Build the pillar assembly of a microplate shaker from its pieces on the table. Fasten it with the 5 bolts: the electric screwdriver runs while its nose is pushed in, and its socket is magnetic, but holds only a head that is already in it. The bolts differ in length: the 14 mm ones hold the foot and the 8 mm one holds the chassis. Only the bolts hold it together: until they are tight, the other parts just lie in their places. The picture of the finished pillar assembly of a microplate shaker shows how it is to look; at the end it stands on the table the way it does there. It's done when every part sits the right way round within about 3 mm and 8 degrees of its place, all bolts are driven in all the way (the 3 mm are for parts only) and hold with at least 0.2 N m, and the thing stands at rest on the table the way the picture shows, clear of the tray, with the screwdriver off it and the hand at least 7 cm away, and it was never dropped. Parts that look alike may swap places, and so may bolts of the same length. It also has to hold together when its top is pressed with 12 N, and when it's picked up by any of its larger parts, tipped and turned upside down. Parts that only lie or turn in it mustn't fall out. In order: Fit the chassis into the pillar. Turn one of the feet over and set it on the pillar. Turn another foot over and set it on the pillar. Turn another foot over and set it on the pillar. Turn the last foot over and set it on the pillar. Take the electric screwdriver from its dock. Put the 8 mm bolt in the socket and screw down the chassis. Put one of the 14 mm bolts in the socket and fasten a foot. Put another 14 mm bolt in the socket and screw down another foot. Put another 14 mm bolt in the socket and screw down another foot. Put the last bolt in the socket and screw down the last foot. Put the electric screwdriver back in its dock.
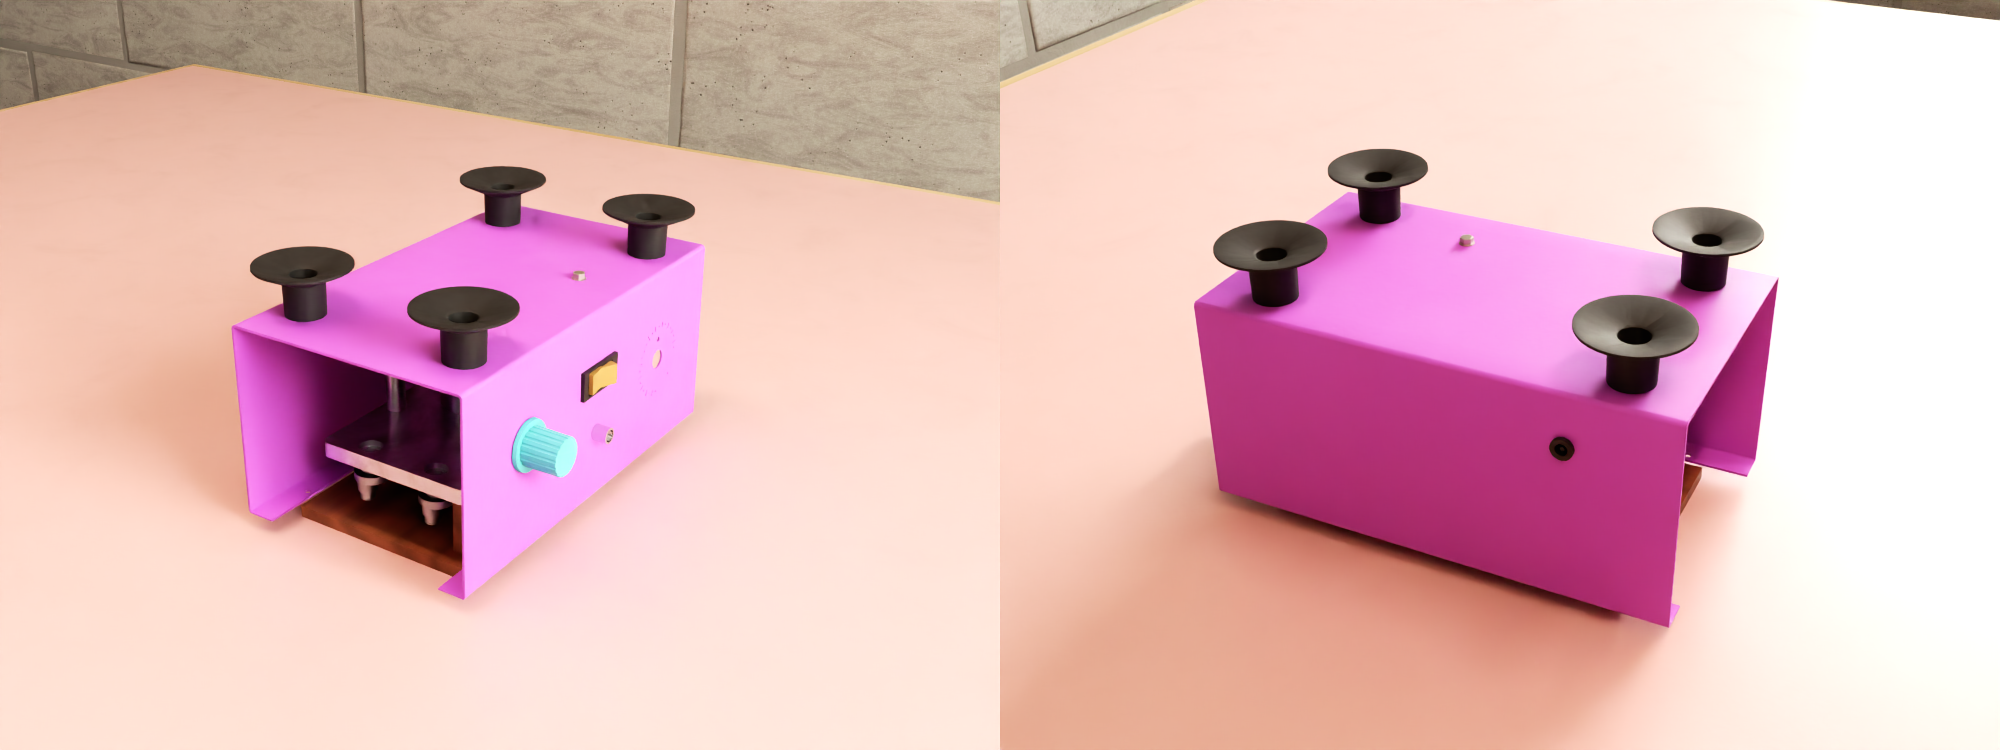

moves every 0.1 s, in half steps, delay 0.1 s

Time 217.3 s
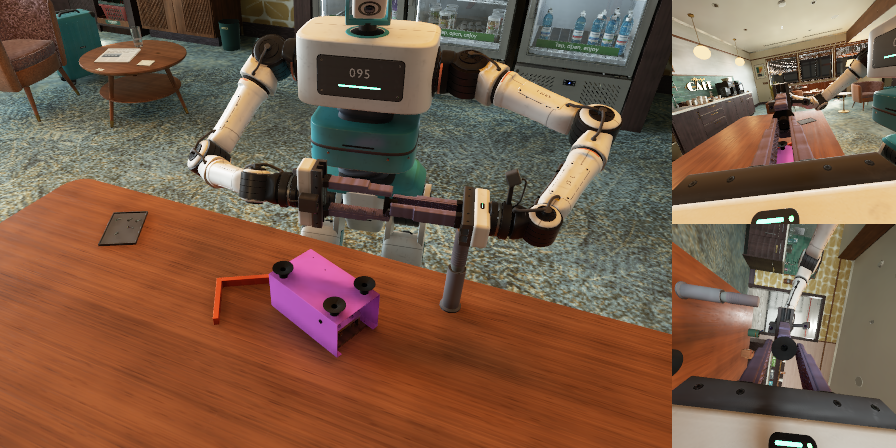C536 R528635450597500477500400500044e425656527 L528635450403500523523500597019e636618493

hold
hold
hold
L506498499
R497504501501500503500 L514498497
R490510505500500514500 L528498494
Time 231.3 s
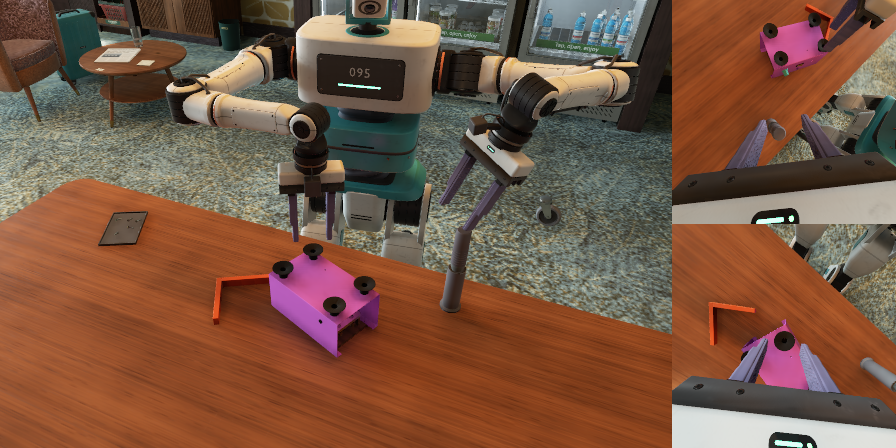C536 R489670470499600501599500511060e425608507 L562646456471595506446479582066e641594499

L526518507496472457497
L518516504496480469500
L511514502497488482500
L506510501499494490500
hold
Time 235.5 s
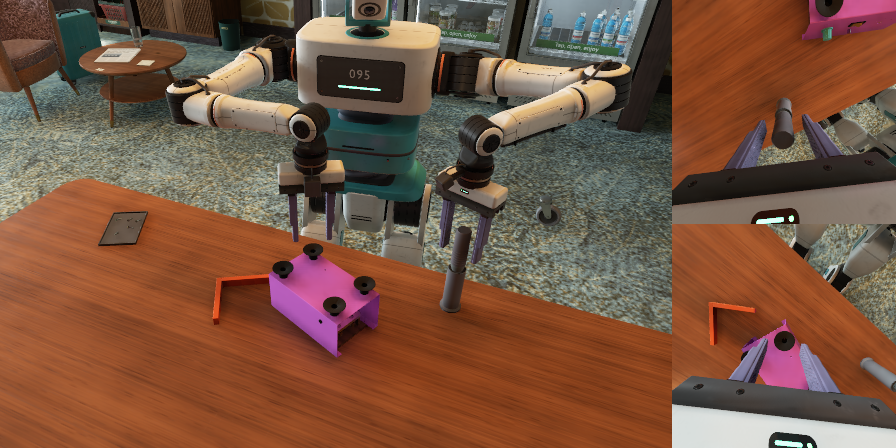C536 R489670470500600501599500511060e425609507 L567672458500600500428501569066e634594491

L500500500500500500460
L500500500500500500460
L500500500500500500460
hold
L500500500500500500460
L499500502502500501490
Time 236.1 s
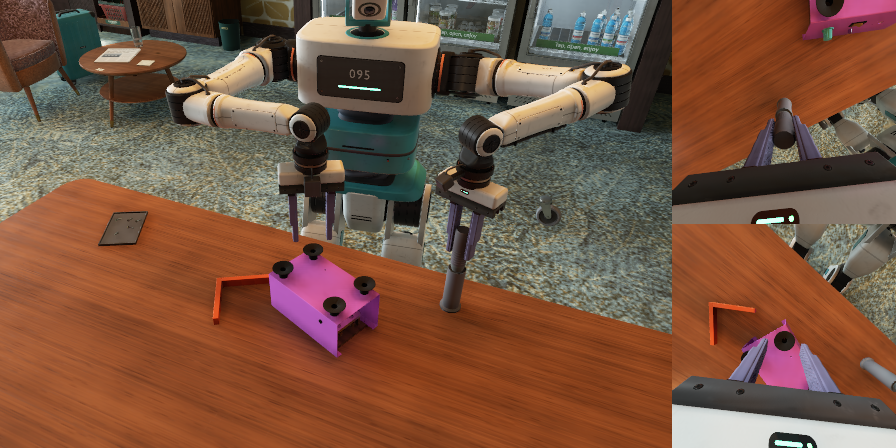C536 R489670470500600501599500511060e425609507 L567672458500600499428501569032e634594491

L499500502502500501490
L499500502500500500490
hold
hold
hold
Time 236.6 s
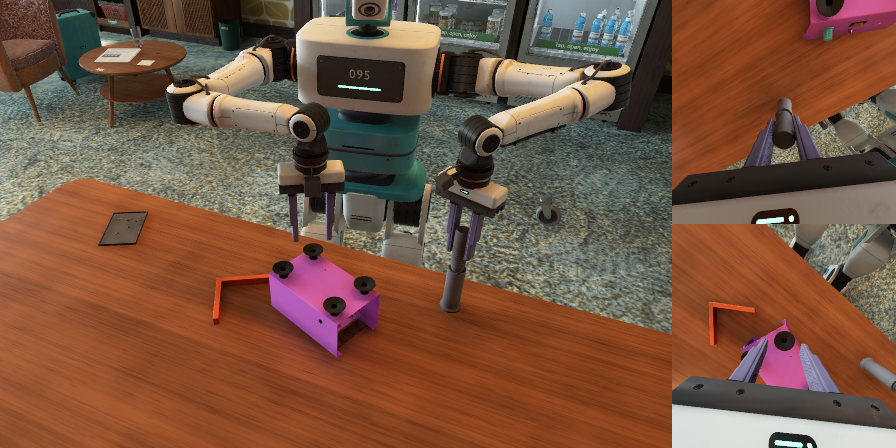C536 R489670470500600501599500511060e425609506 L567672458501600499428501569032e634594491

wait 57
L500498500
L500496500
L500488500
L499474502
L498458499
L498438499
L498424499
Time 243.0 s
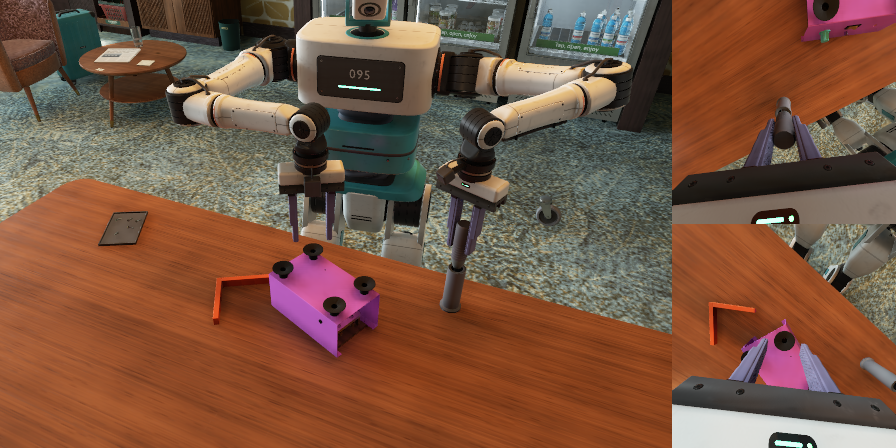C536 R489670470500600501599500511060e425609507 L567667458500600500428500569032e634593492

L500418500e499470509
L502418501
L503422502
L503430502
L502446501
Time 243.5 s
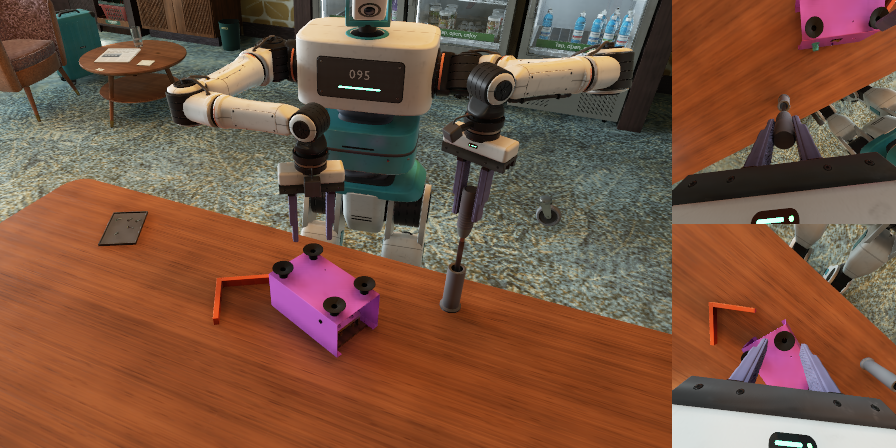C536 R489670470500600501599500511060e425609506 L567646458500600500428500569032e633586494

L500464500
L500484500
hold
hold
hold
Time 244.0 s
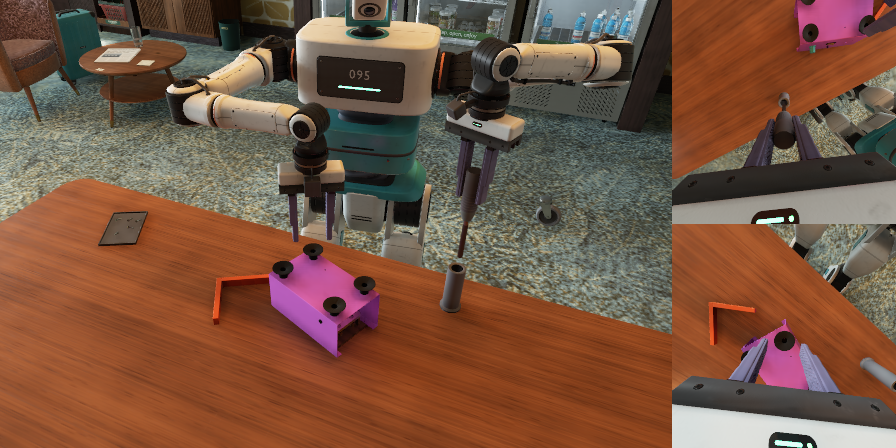C536 R489670470500600501599500511060e425609506 L567638459500600500428501569032e633583494

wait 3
R497500501 L496498500 B500500493
R485500505500504500500 L484498495500504500500 B500500478
R468500513500510500500 L462498488500510500500e474482481 B500500461
R456500517498512499500 L447498486500512500500 B500500447
R457500520500512500500 L446496488500512500500 B500500438
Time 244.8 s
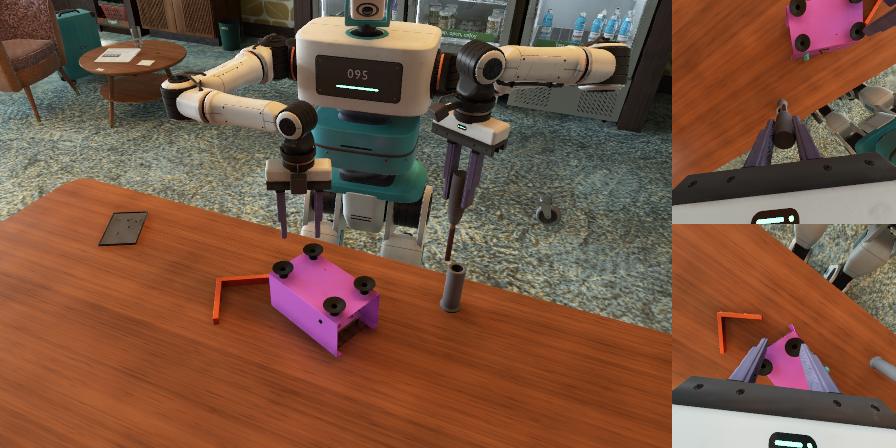C536 R480670473499600501600501501060e418609515 L557638455500600500435500576032e625582485

R467500519500510500500 L458498492500510500500 B500500434
R482500514500506500500 L473498497499506502500 B500500436
R494500506 L493498500 B500500444
R510500492502498501500 L514498500499498502500 B500500457
R524500480502492501500 L534498498500492500500 B500500473
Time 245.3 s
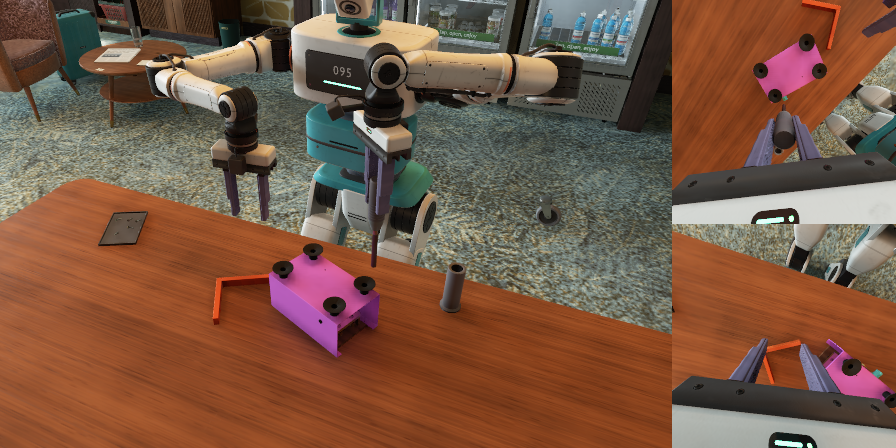C536 R452670492500600500596500471060e403609548 L519638451500600500461500592032e593580462

R534500472500488500500 L552498497500488500500 B500500489
R536498468500488500500 L556498497500488500500
R530498474500490500500 L547498501500490500500
R520500484500492500500 L528498501500494500500
L509498501500496500500
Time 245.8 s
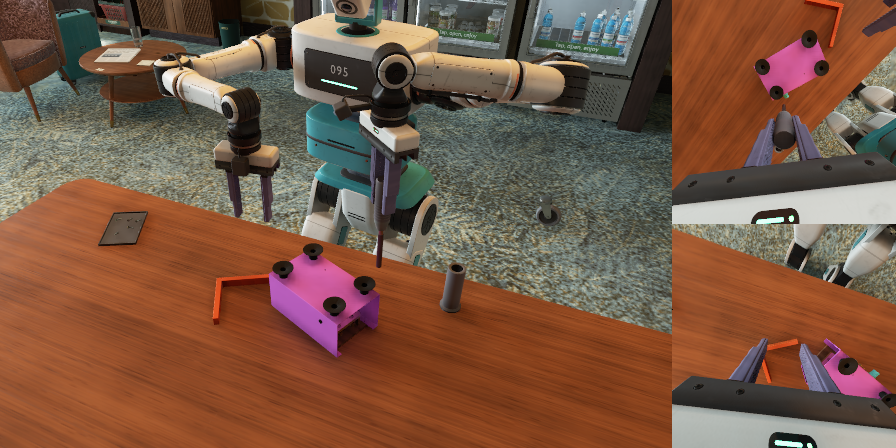C536 R456670488500600501597500475060e408609545 L525638451500600500457500590032e599583461

R501500498 L502498501
R501500498
hold
hold
hold
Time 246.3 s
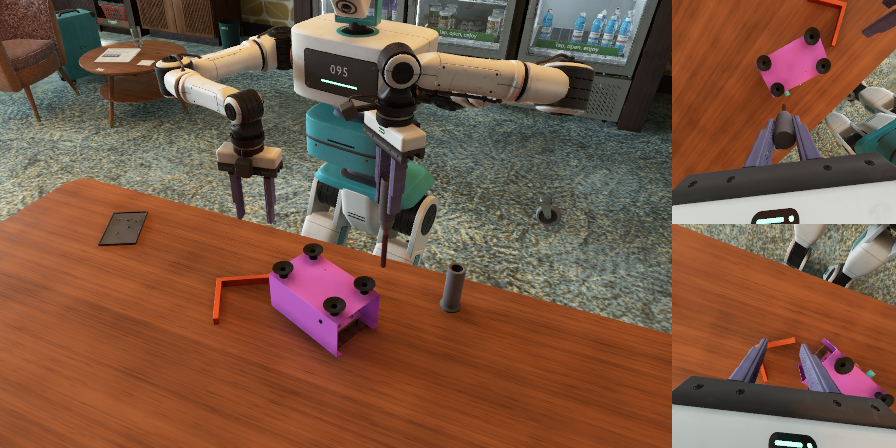C536 R457670487500600501597500477060e409609544 L526638451500600500456500590032e600583462

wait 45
R494500501500500500493
R482502505500504500500
R462504512500508500487
R439504518500510500500
R421502524500512500480
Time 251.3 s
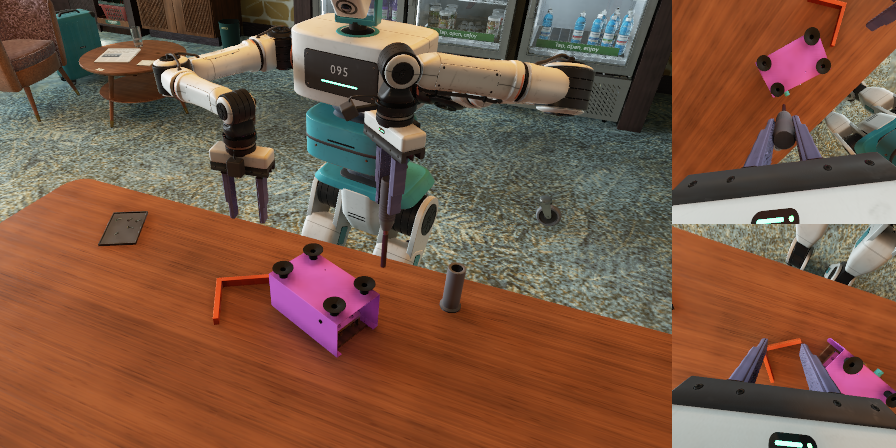C536 R451671489500600501596500473055e406609547 L526638451499600500456500590032e600583462

R412504527500516500500
R406504529500516500493
R406504526500516500500
R407506524500516500493
R403510527500516500500
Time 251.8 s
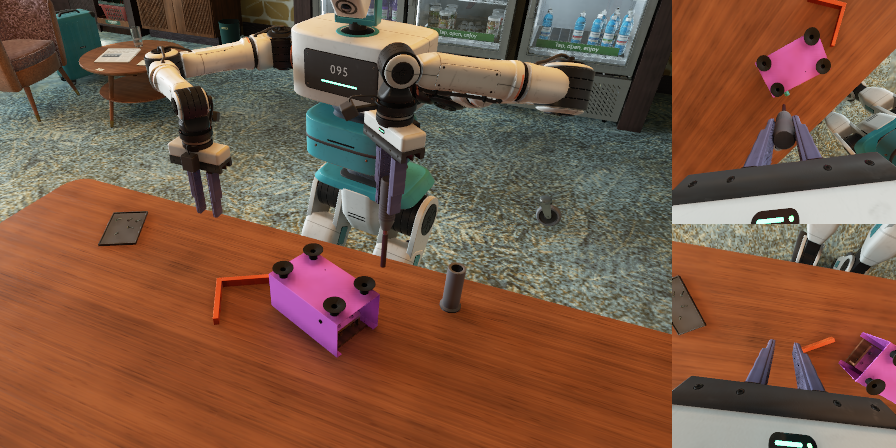C536 R426672496501600500591499459026e397610563 L526638451499600500456500590032e600583462

R402512528501516503494
R406512529501518503500
R410510526500518500493
R409508528500516500500
R408506530500516500500
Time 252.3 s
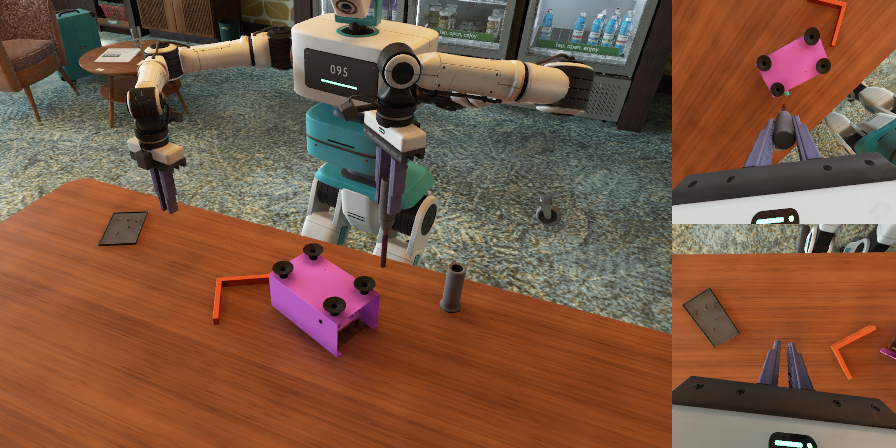C536 R401675503501600500584499445013e392611577 L526638451499600500456500590032e600583462

R408508530499516502500
R410510531501516503500
R409514533501516503500
R407516531500516500500
R406518529500516500500
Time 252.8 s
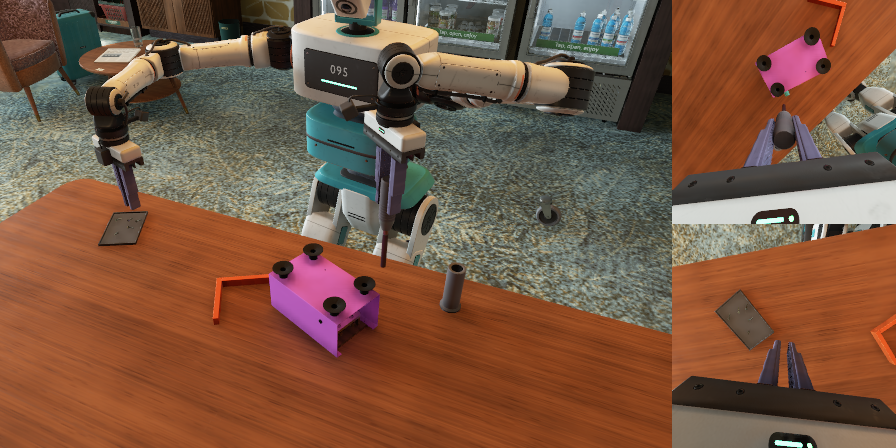C536 R376678512500600500575500433013e390612585 L526638451500600500456500590032e600583462

R408518527499518502500
R411522525499518502500
R417526523501516503500
R427534523501514503500
R442534520501510503500
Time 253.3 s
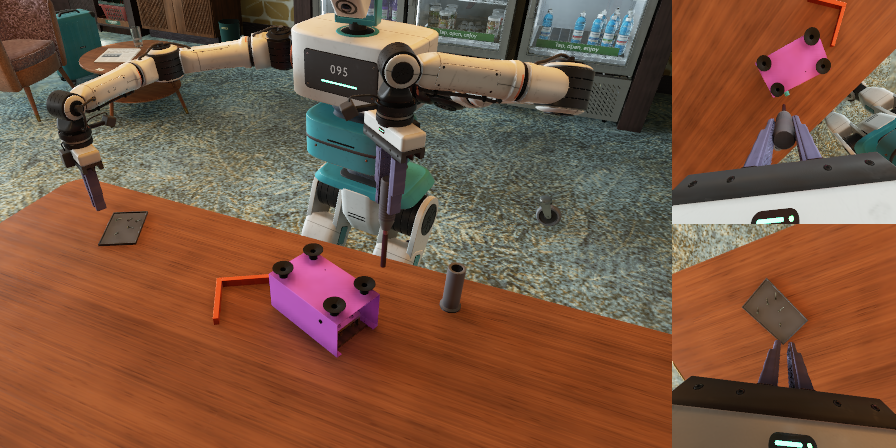C536 R352684519501600500563499422013e391614583 L526638451500600500456500590032e600583462

R465528511499506502500
R482518503499504502500
R493508500
hold
hold
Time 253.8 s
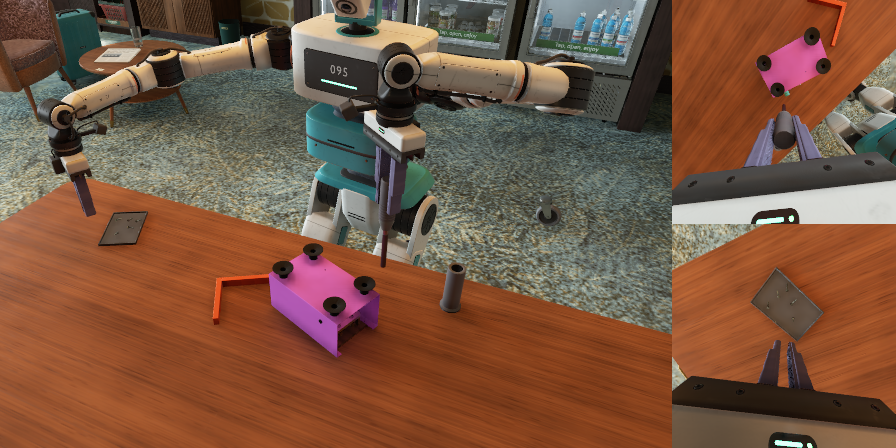C536 R345690521501600500559499420013e392616579 L526638451500600500456500590032e600583462

hold
R500500500
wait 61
R502502501500500500503
R510508499500496500500
R520516498500490500500
R530528498500484500494
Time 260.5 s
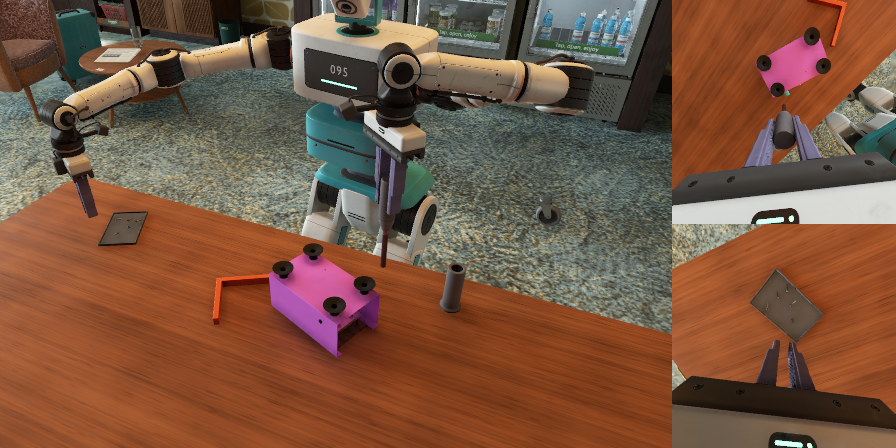C536 R346691521500600500561500421016e392616580 L526638451500600500456500590032e600583462

R535538501500482500500
R527532503500486500500
R516520501500492500504
R507510500
hold
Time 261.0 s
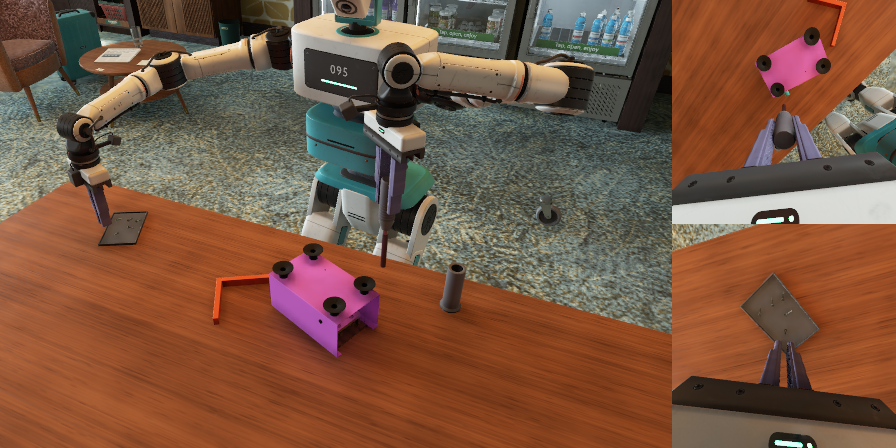C536 R353698521500600500570500429010e391619584 L526638451500600500456500590032e600583462

hold
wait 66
R499504502
R501514503
R504528505
R505540503e502508497
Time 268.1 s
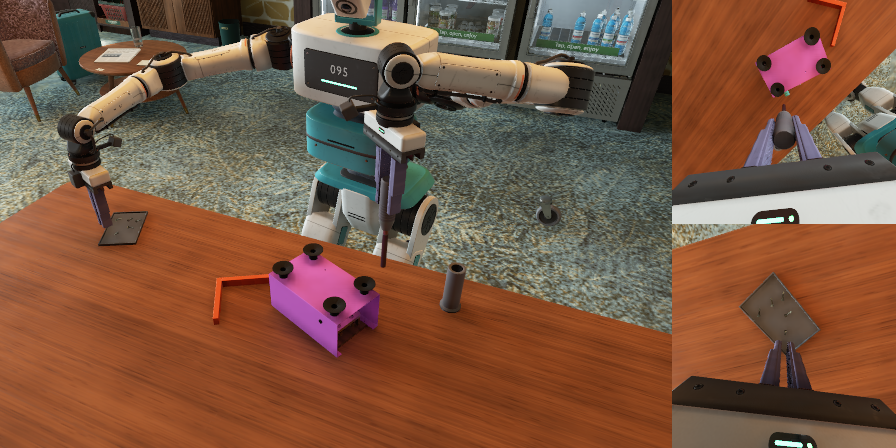C536 R353699521500600500570500429010e391620584 L526638451500600500456500590032e600583462

R503540502
R502530501
R502522501
R501512498
R501508498
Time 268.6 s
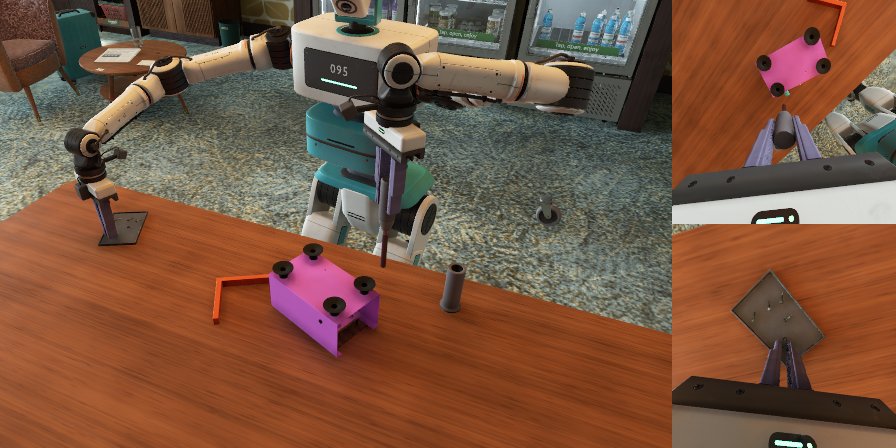C536 R354708522500600500570500429010e392623583 L526638451500600500456500590032e600583462

hold
R501502503
R499502502500500500503
R499502502500500500503
R500502500500500500503
R500502500500500500497
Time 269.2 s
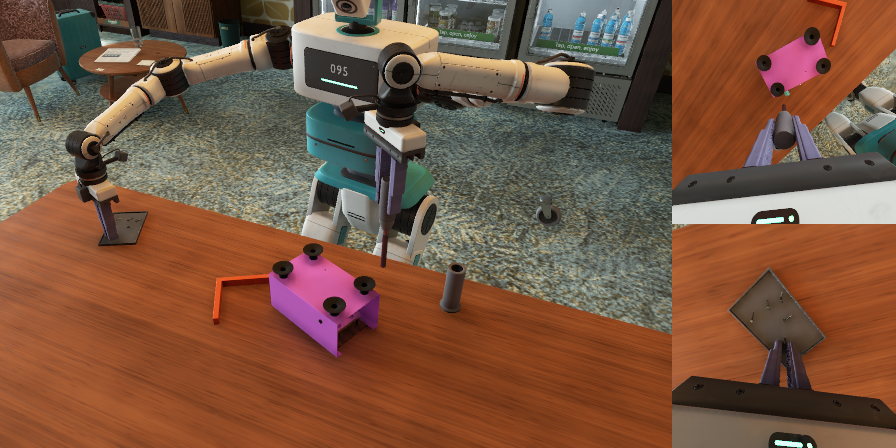C536 R354709521500600500570500429010e392623583 L526638451500600500456500590032e600583462

hold
hold
hold
R500502500
hold
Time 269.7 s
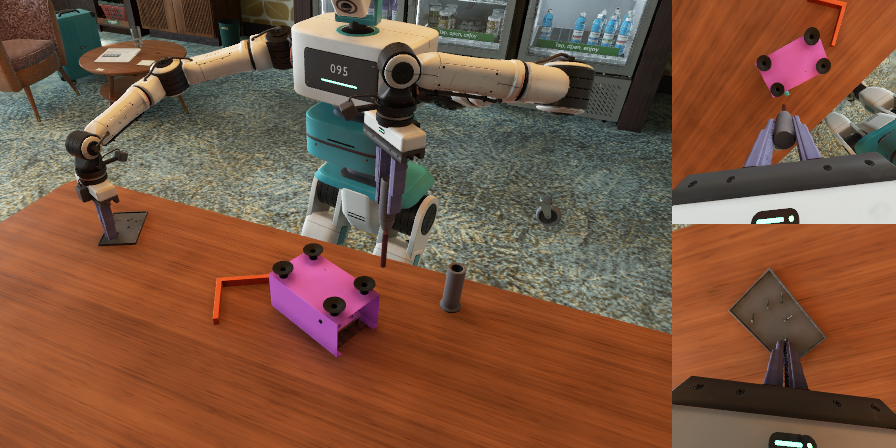C536 R354709521500600500570500429004e392623583 L526638451500600500456500590032e600583462

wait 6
R502502501
R503502502
R504502505
R505502508
hold
R500504504
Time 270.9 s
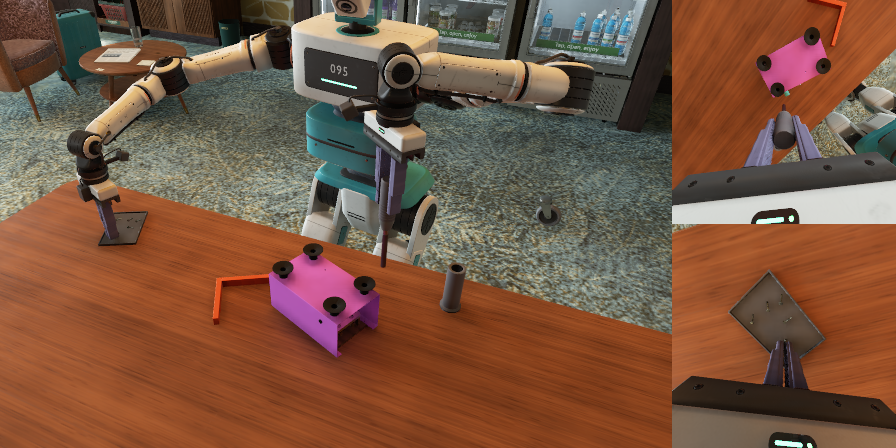C536 R354709522500600500570500429004e392623585 L526638451500600500456500590032e600583462

R499504502501500498495
hold
hold
hold
hold
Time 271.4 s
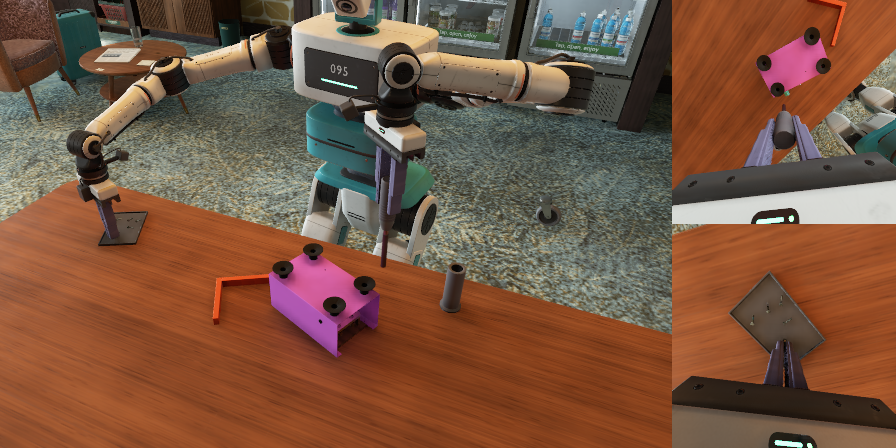C536 R354709522500600500570500429003e392623584 L526638451500600500456500590032e600583462

hold
hold
hold
hold
hold
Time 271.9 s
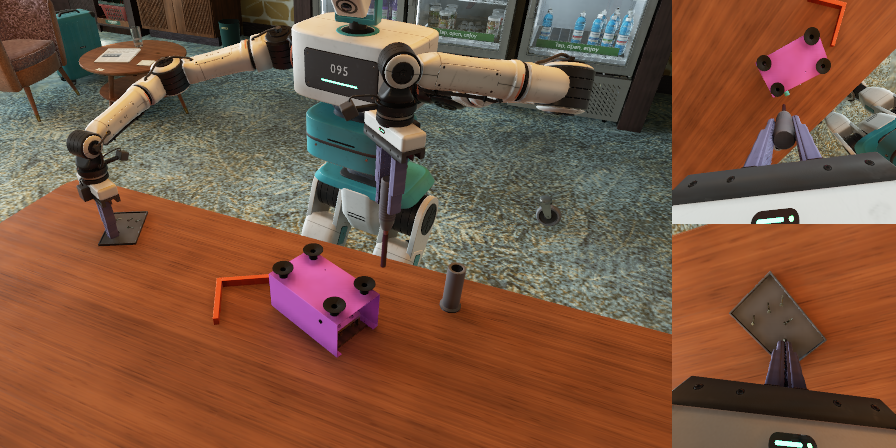C536 R354709522500600500570500429002e392623584 L526638451500600500456500590032e600583462

hold
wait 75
R501500503 L493500507500496500500
R501492503 L484500521500492500500
R510482499499504497500 L470502540500484500500
R523472493497506493500 L457504561500476500500
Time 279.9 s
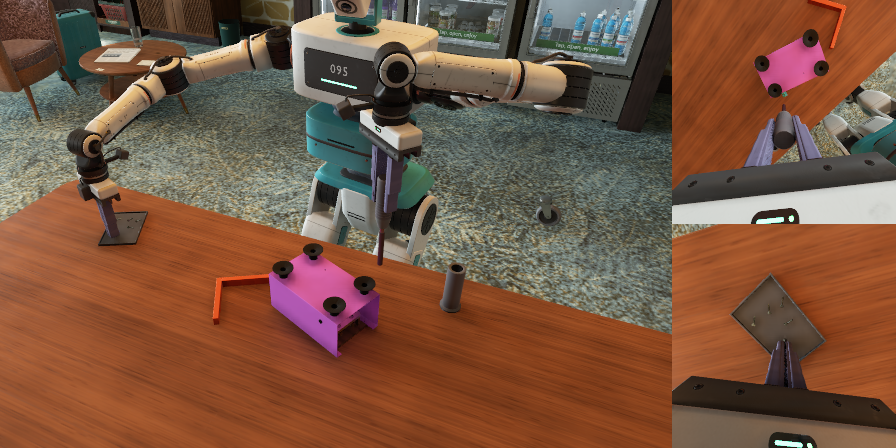C536 R355708523501600500570500428002e392623585 L524638454500600500451500587032e599583461

R550474489495512485500 L449506574500470500500
R578482485493520477500 L444504578500468500500
R598490483495524471500 L441506579502468501500e437464498
R608494483495526466500 L441510579502466501500
R614494484495526464500 L439512578500466500500
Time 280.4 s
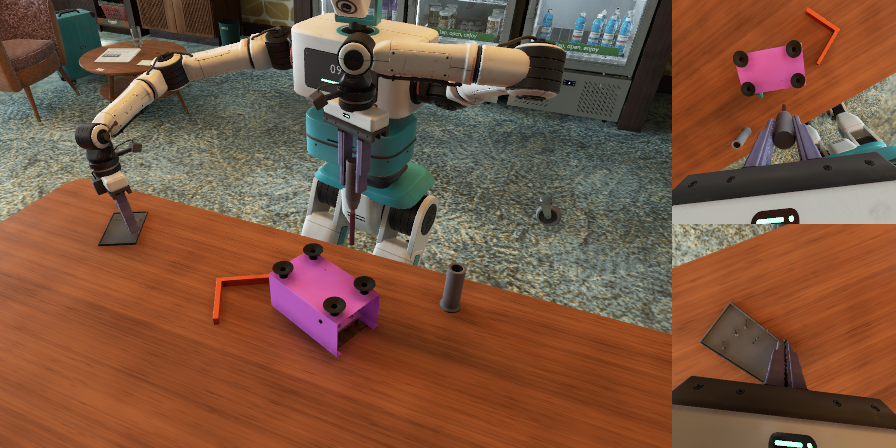C536 R374703519518598494556485418002e391622590 L509640474500600500429500570032e585575460

R615490482495526464500 L437510578502466501500
R614490484497526463500 L435510577502466501500
R613488486500526462500 L434514575502466501500e411466522
R611488485503524462500 L435518563499468502500
R610488479503524462500e503512507 L436520550499472502500
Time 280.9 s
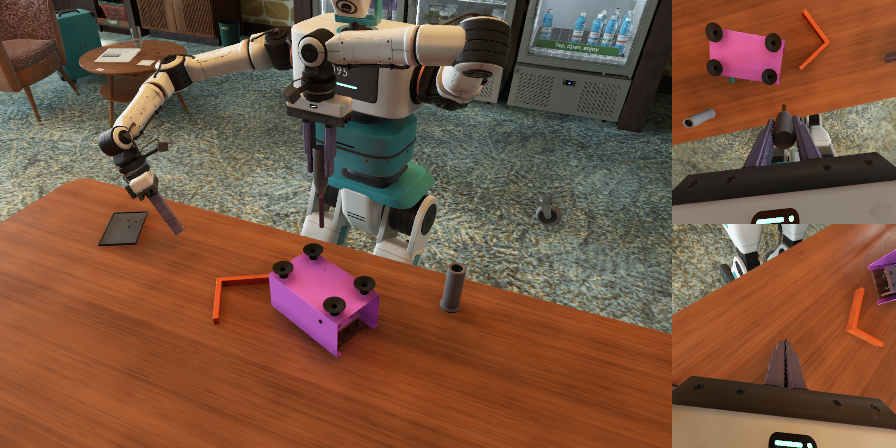C536 R404700515547587485526470408002e392625596 L492644494500600500410500544032e562566463

R611488477504522460500 L449518532502480501500
R612488480506522461500 L467514519502488501500
R612488480506520461500 L483508508
R610486482506520461500
R609484484508518460500 L500498500
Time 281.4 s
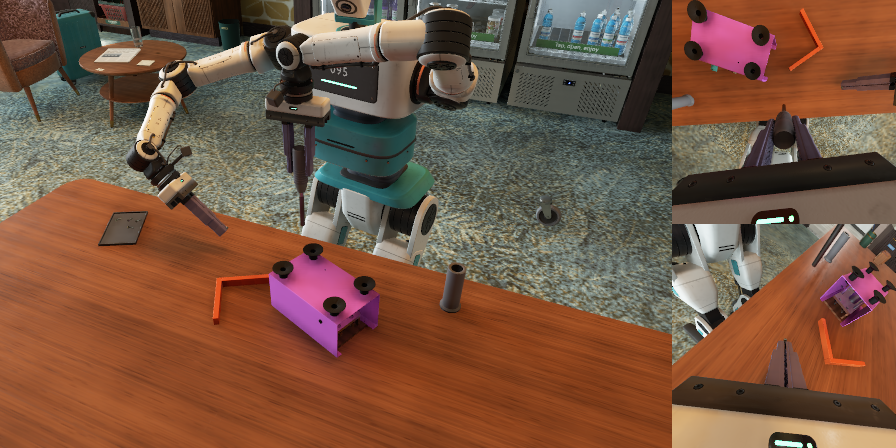C536 R434697510571567477496471404002e393630597 L482648501500600500405500532032e547564467

R609484484511516460500e510528492
R608484483511514460500
R609486484511514460500
R606488486513512461500
R598488486512510462500
